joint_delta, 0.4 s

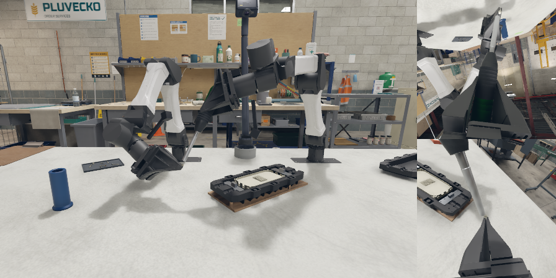R joints -16 13 127 8 32 99, 450 -238 109, 51 73 -45, 85 -33 42, 2. L joints 42 30 67 22 36 -50, 401 -165 247, -16 -95 -28, 86 -27 43, 35. Camera 1019 -143 312, -97 -3 -22, -3 100 0

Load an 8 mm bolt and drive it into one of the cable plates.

R496498511498502494498 L500500500500500500490
